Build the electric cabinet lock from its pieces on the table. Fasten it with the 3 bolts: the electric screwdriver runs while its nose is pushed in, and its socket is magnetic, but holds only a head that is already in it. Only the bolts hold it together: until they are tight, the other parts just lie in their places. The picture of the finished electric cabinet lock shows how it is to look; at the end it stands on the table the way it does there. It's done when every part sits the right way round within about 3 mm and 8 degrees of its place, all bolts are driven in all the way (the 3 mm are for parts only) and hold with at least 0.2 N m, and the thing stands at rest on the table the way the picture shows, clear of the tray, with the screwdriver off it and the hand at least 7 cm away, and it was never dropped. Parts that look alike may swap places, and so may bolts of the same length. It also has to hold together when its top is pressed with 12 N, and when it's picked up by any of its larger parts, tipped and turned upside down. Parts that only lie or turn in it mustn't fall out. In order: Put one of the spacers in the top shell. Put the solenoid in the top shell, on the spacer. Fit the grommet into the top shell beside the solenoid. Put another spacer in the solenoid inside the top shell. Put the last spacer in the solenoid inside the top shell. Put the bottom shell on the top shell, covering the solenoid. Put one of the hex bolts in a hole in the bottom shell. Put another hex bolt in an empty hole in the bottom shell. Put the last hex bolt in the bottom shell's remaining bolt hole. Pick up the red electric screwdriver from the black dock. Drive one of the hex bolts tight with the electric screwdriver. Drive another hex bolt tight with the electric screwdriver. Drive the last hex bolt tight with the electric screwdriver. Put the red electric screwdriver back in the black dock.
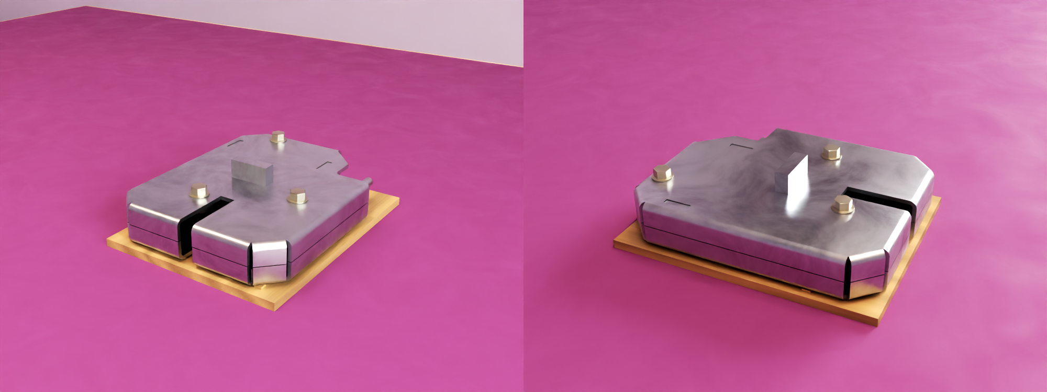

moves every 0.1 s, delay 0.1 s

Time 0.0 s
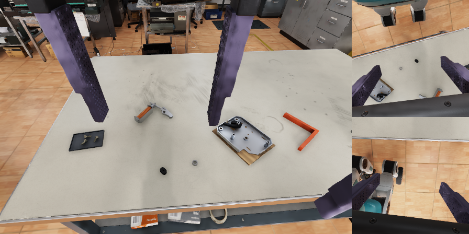C545 R571571273500600500600500495128e625499221 L493539291500600500400500505128e423499295

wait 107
R500498500 L500498500
R500492500e500492500 L500492500e500492500
R500485500e500484500 L500485500e500484500
R500482500e500481501 L500482500e500481500
R500485500e500484501 L500485500
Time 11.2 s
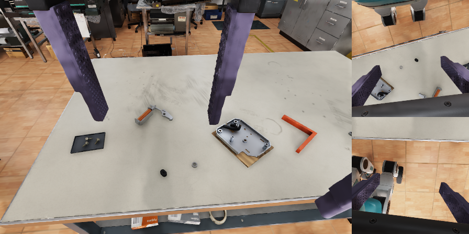C545 R571571273500600500600500495128e625499221 L493539291500600500400500505128e423498295

R500492500 L500493500
L500499500
hold
hold
R500500500
hold
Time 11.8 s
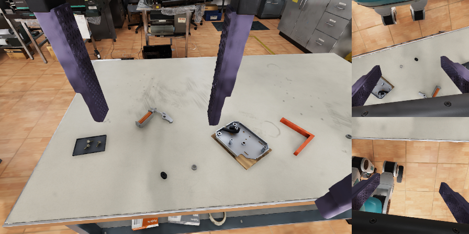C545 R571571273500600500600500495128e625499221 L493539291500600500400500505128e423498295

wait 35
R500500501500500501500
R500500504501501503500
R500500506502502505500e505509496
R500500508502502506500
R499500510502502507500e507515496
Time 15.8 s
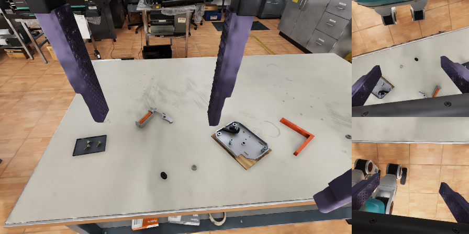C545 R571571275493600502600507493128e628504220 L493539291500600500400500505128e423499295

R499500512502502509500e508520495
R498500513503502511500
R497501515503502512500e511528498
R496503517503502512500
R494504519503501513500
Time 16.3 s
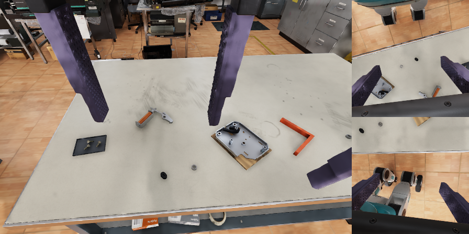C545 R569572283472596508595528490128e633519219 L493539291500600500400500505128e423499295

R492505520503499514500
R489506521503498514500e505535511
R484508522503497514500
R479509523502495513500e501538524
R475510524502493512500e498539532 Le500499500
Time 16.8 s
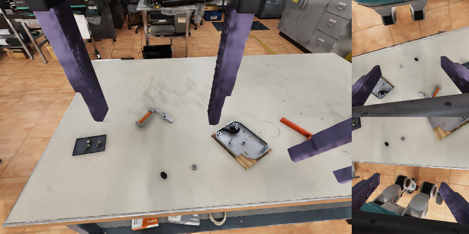C545 R562576295447584509584554497128e636540227 L493540291500600500400500505128e423499295

R470512524502491511500e494533535
R463511524503488510500e491530542
R459512520502487508500e487521543
R458513516502487505500e484516544
R456513514503486502500e481508546
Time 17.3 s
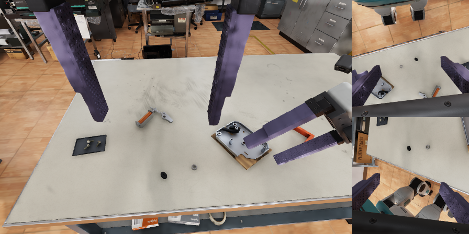C545 R544582306433574499573566515128e632553245 L493539291500600500400500505128e423499295

R455515512504484499500e477503547
R457516509505484497500e474496546
R460518506505484495500e473491543
R464519505506484492500e470486541
R469520505507484490500e469480537
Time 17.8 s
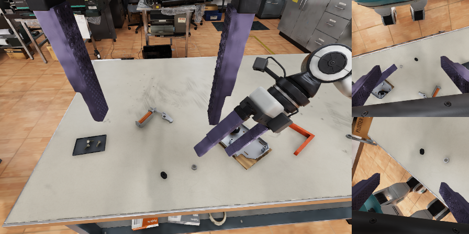C545 R518592311442580483568558545128e615551276 L493539291500600500400500505128e423498295

R476521505507485489500e469477533
R483521506508487487500e470475528
R489519508509488487500e470473524
R494517510509488487500e470472519
R500516512509489486500e471473516 Le499499501
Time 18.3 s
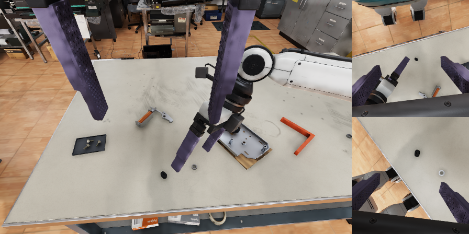C545 R509601315466592483564536568128e601539289 L493538291500600500400500504128e423498295

R503513514509491487500e473475512
R506510515508492488500e476476509
R508508515507494489500e479480506
R508504515507495490500e482481504
R507503512506496492500
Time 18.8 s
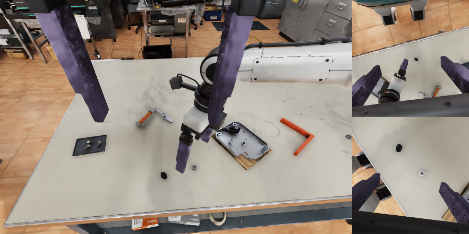C545 R512608323493600495557508582128e584525296 L493539291500600500400500505128e423499295

R506501510505497494500e488488502
R505501507503497495500
R503500504
R501500501501500499500
hold
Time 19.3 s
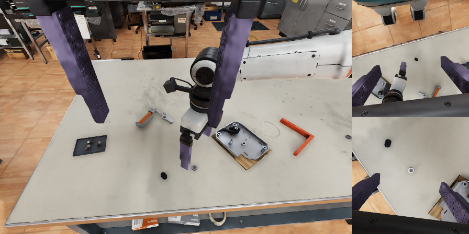C545 R515609327500600500554500584128e581522297 L493540291500600500400500505128e423499295

hold
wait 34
R500500500500500500465
R500502500500499500500
R500504500500498500460
R500506500500497500460
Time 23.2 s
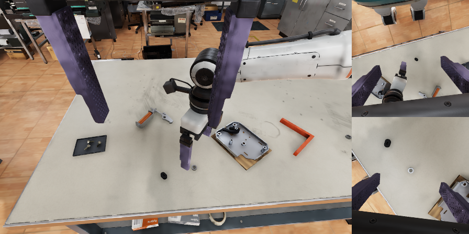C545 R515610327500600500553500585128e581522297 L493539291500600500400500505128e423499295

R500509500500496500460
R500513500500495500460
R500518500500493500460e497507502
R500521501500491500475
R500522501500491500500
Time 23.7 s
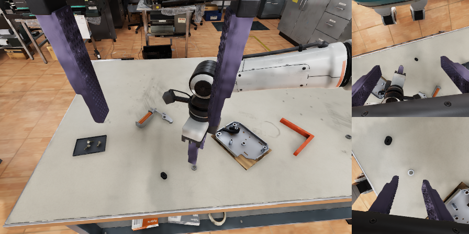C545 R515617327500600500544500590046e580525298 L493539291500600500400500504128e423499295

R500521500500492500500
R500518500500493500500
R499514500500494500500
R499510500500496500500
R500506500
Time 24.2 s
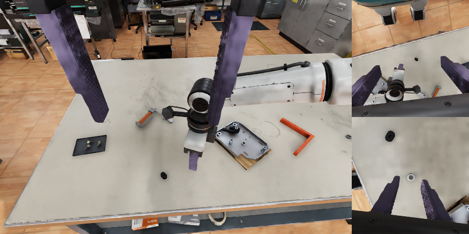C545 R514627327500600500531500595046e578532299 L493539291500600500400500505128e423499295

hold
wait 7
R500500500500500500484
R500501500
R500503500
R501507500
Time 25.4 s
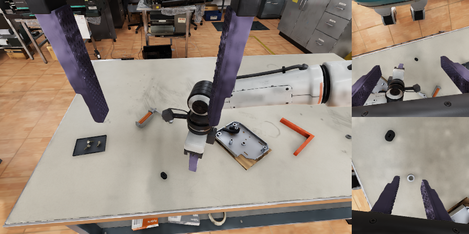C545 R514628327500600500531500595043e578532299 L493539291500600500400500505128e423499295

R501510500
R500512500
R500514500e497505501
R500513500
R501512500
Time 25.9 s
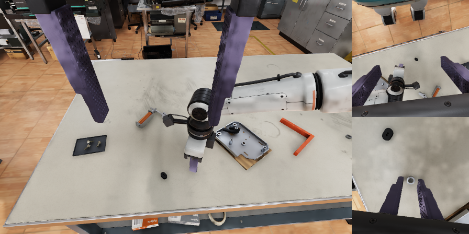C545 R515634327500600500531500595030e577535300 L493539291500600500400500505128e423499295

R500509501
R500505501
R500503500
hold
hold
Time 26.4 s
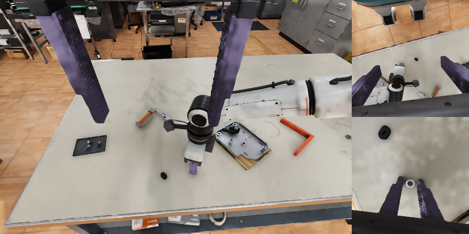C545 R515638327500600500531500595030e576538300 L493540291500600500400500505128e423499295

R500499500500500500470
hold
R500500500
hold
hold
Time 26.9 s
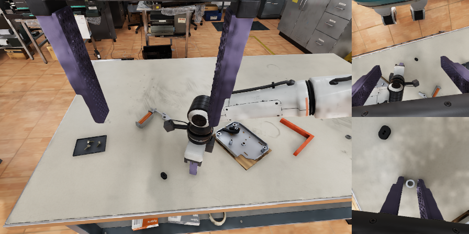C545 R515638327500600500531500595019e576538300 L493539291500600500400500505128e423499295

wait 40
R500499500
R500496500
R500492500
R500488500500499500500
R503485502500498500500
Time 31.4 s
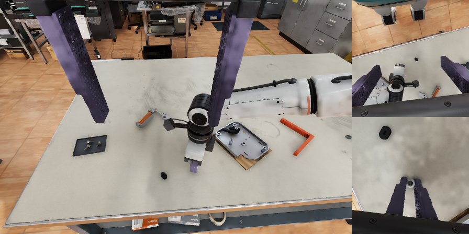C545 R515636327500600500531500595018e577536300 L493539291500600500400500505128e423499295

R508482505500496500500
R513482509499493500500
R518483513500491500500e513490495
R525486517500488500500
R531489520500484500500
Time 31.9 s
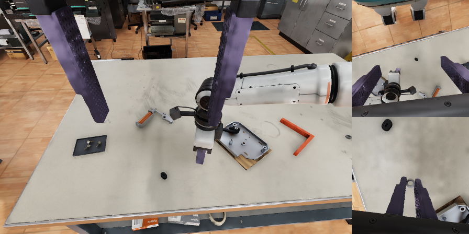C545 R522625332500600500518500598018e584531297 L493539291500600500400500504128e423498295

R534491523500483500500
R535493523500482499500e514498494
R533494523500482500500
R532497522500483500500
R529502519500485499500
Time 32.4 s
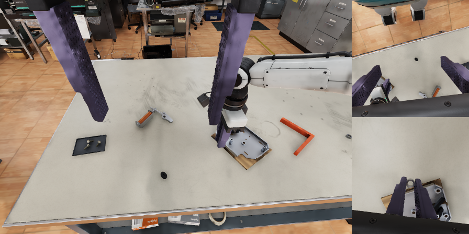C545 R541621344500600499485501599018e592532294 L493539291500600500400500505128e423498295

R524506516501488499500
R517508511501492500500
R511509507501495500500
R506508504
R502507502500499500500
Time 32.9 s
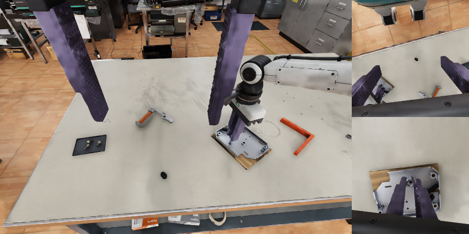C545 R550624350500600500468500595018e594535293 L493539291500600500400500505128e423498295

R500505500
R499502500
hold
hold
hold
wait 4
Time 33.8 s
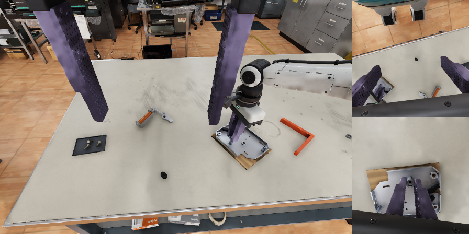C545 R551626351500600500467500595018e593536294 L493539291500600500400500505128e423498295

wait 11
R501501500
R502502500
R502503500e499498500
R502504501 Le500499500
R500503501e499501501
R500503500
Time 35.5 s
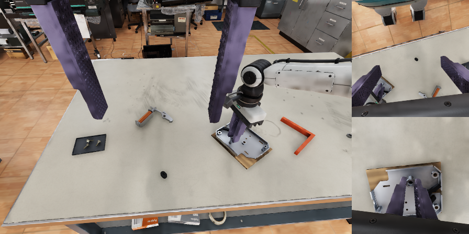C545 R552628351500600500467500595018e593536294 L493539291500600500400500505128e423499295

R500504499
R499501501
R499501500
hold
R501501499
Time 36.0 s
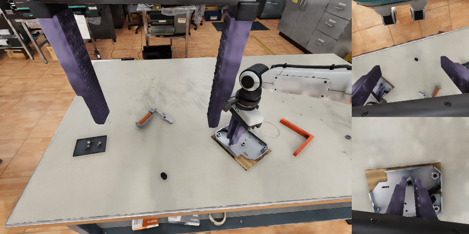C545 R551630351500600500467500595018e593538294 L493540291500600500400500505128e423499295

hold
R502501500
hold
R501501501
R500502501
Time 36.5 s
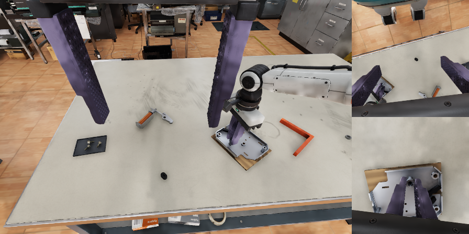C545 R552630351500600500467500595018e593538294 L493540291500600500400500505128e423499295

hold
R500501500
R501503500
R501504500
R501505500
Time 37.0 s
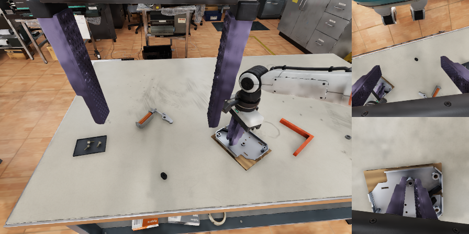C545 R552632351500600500467500595018e593539294 L493540291500600500400500505128e423499295

R500505500
R501505500
R501505500
R501506500
R501506500
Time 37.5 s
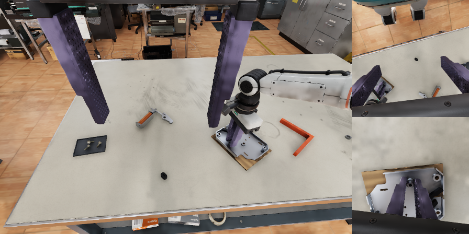C545 R552634351500600500467500595018e592540294 L493540291500600500400500505128e423499295

R501505500
R501504500
R501503500
R501502500
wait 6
R500501500500500500515
R500501500500500500508
hold
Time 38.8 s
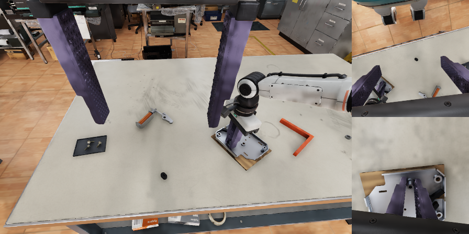C545 R552636351500600500467500595018e592541294 L493540291500600500400500505128e423499295

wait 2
R500500500
hold
R500497500
R500494500
R500488500
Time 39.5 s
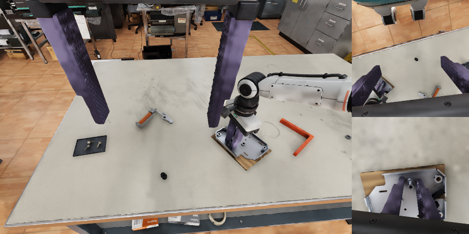C545 R552635351500600500467500595026e592541294 L493540291500600500400500505128e423499295

R500483500
R500480500
R500479500e501487499
R500482500
R500488500
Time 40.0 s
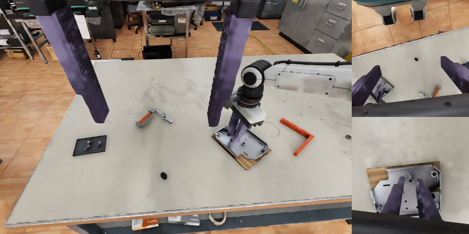C545 R552625351500600500467500595026e594535293 L493539291500600500400500504128e423498295

R500494500
R500499500
hold
hold
hold
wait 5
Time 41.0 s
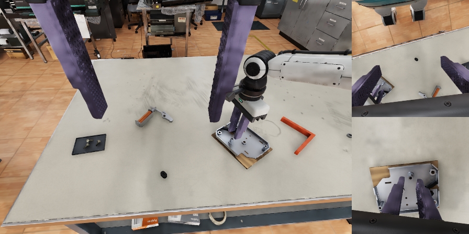C545 R552621351500600500467500595026e594532293 L493538291500600500400500505128e423498295

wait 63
R498500501 L499500500 B500500506
R493500503500498500500 L496500500500499500500 B500500516
R484500505500496500500 L491500499500497500500 B500500528
R478500507500496499500 L487500499500495500500 B500500540
R476500508500496499500 L486500499500495500500 B500500551
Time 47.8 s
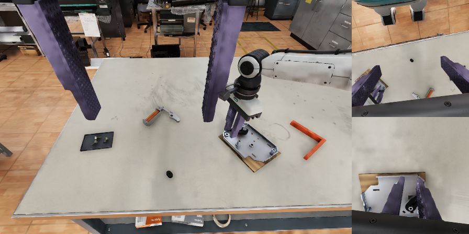C545 R546621353500600500463500593026e589533296 L489538291500600500400500500128e420498294

R477500507500495500500 L487500498500495500500 B500500559
R479500506500495500500 L489500498500496500500 B500500565
R483500505500497500500 L491499498500497500500 B500500570
R486500503501498500500 L493500499500497500500 B500500574
R490500502501498500500 L495500499500498500500 B500500575
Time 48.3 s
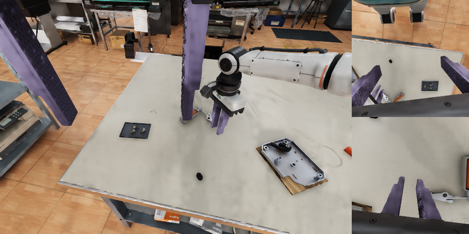C545 R536621356500600499457501590026e583535296 L484537290500600500400500493128e417499295

R494499502 L497500499 B500500574
R499500501 B500500570
R504500499e504496499 L502500500 B500500565
R510500498500501500500 L505500501500501500500 B500500558
R514500497500503500500 L508500501500503500500 B500500549
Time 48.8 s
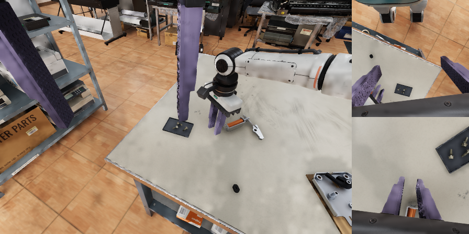C545 R535622357500600500456501590026e580536297 L483538290500600500400500492128e416500295

R517501495500504500500 L510500501500504500500 B500500539
R520499494501504501500 L511500502500504500500 B500500528
R523500493500504501500 L512500502500504500500 B500500516
R524500492500505500500e520495492 L514500501500505500500
R522500492500505500500 L513500501500505500500
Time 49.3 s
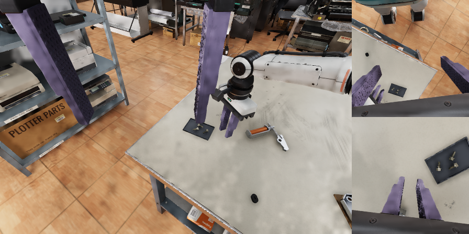C545 R546622353500600500463500593026e588535296 L489539291500600500400500500128e419499295

R517500494500504500500 L509500501500503500500
R509500497 L504500501500502500500
R503500499 L501500501
hold
hold
hold
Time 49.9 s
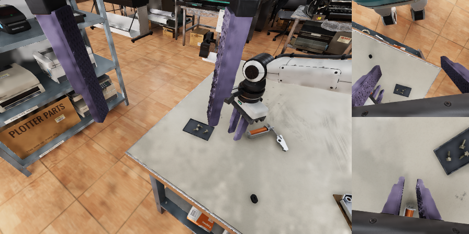C545 R552623351500600500467500594026e594534293 L493539291500600500400500505128e423499296

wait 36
R501500500500500500510
R505499502
R510498505501500500520
R517496508502501501500
R524495512502501501500
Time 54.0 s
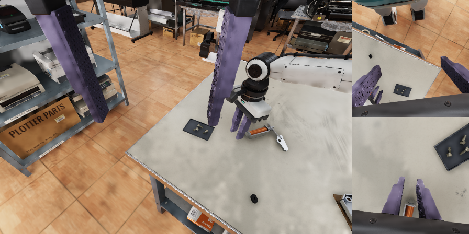C545 R556622353500600501468499595046e596534292 L493539291500600500400500505128e423499296

R533495515503501501500
R539496517503501501500
R541498518503501501500e510501494
R539501517503501501500 Le500500500
R533505515503501501500e505506497
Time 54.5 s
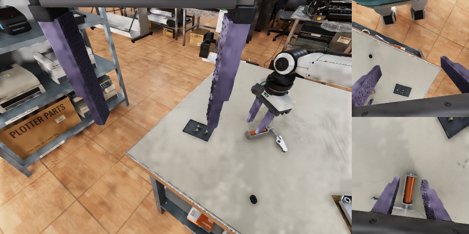C545 R577621362498600507470493595046e602537289 L493540291500600500400500505128e422500296

R525509511503501501500
R517508509
R510510505
R504508503
R501506500
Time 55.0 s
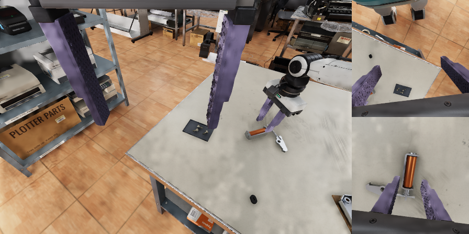C545 R586626366497600509470490595046e602541288 L493541291500600500400500505128e422500296

hold
R500501500
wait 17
R500500500500500500503
R500501500
R500503499
R500506499
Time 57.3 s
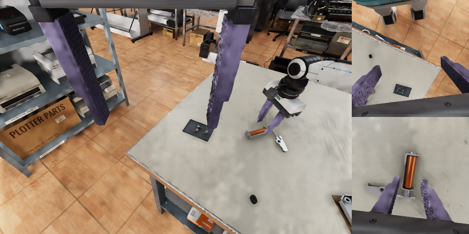C545 R585627366497600509470490595046e602541289 L493541291500600500400500505128e422500296

R500509500500500500495
R500512500
R500513500
R500513499501500500505
R500512499
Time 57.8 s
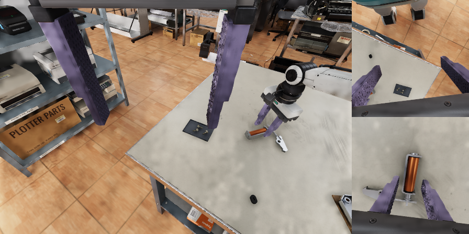C545 R585633366497600509470490595044e601545289 L493541291500600500400500505128e422500296

R501509500
R500506500
hold
hold
R501500500500500500460
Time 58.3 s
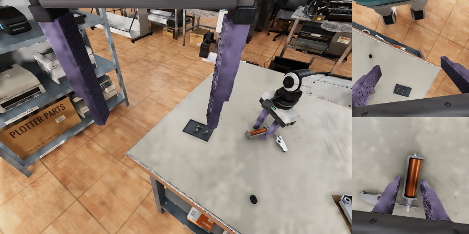C545 R586637366497599510470489595044e601547289 L493541291500600500400500505128e422500296

R501500500500501500460
R500500500500501500460
hold
R500500500500500500467
hold
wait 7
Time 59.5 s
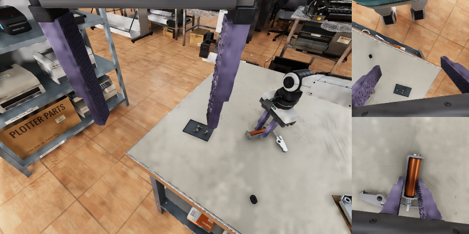C545 R586637366497599510471489595028e601547289 L493541291500600500400500505128e422500296

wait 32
R500500500
R500498500
R500495500
R500488500
R500482500
R500478498500502500500
R502478496499504500500
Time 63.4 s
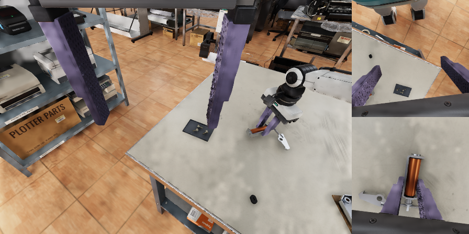C545 R586632365497599510472490595028e602545288 L492541291500600500400500505128e422500296

R504480494499507500500e508486495
R505484491499510501500
R507489487499513501500
R508493485499516501500
R508497483499517501500
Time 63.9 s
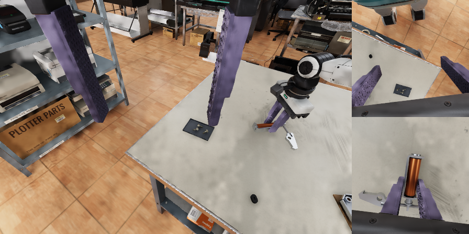C545 R589623359498600510494490599028e609537283 L493539291500600500400500505128e423499296

R508498483499517502500
R508498483499517502500
R508498483498518501500e511494488
R509499482498518501500
R509499482499518501500
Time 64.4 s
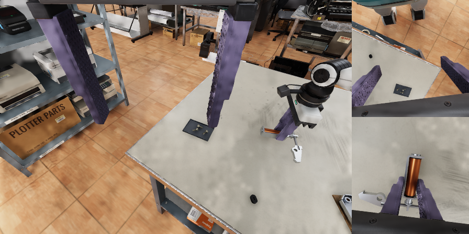C545 R594624350498600509529492596028e617536275 L493541291500600500400500505128e422500296

R509499482498518501500
R509498483498517502500
R508498483499517502500
R508497483499518501500
R509497483499518501500e509495486
